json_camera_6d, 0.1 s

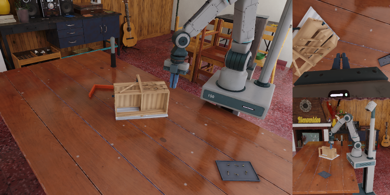R 132 -60 1029, -10 89 45, 89 28 -36, 6. Base. Camera 679, 4 -85 -52
{"arm": {"position": [0.132, -0.060, 1.029], "rotation": [0.440, -0.364, 0.821, 0.893, 0.277, -0.356], "gripper": 0.006}, "base": [0.000, 0.000, 0.000]}

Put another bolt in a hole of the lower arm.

{"arm": {"position": [0.101, -0.089, 1.062], "rotation": [0.358, -0.279, 0.891, 0.923, 0.249, -0.293], "gripper": 0.005}, "base": [0.000, 0.000, 0.000]}
